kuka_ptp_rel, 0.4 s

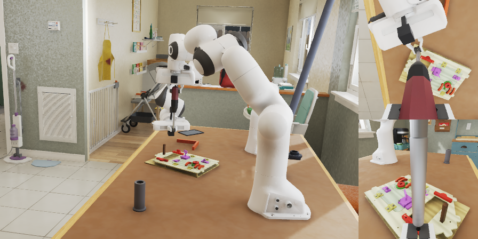R joints -30 41 28 119 55 82 29, 519 -185 128, -34 93 -9, 94 34 0, 2. L joints 11 39 54 78 -31 78 -25, 516 -172 340, 1 -2 -100, -100 0 -1, 34. Camera 208 1623 590, 15 -96 -22, -99 -16 4

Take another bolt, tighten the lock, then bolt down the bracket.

R: GRIP(0.0)
L: PTP_REL {A1 0.06, A2 -0.26, A3 0.08, A4 -0.43, A5 0.23, A6 0.56, A7 -0.13}
L: GRIP(0.0)
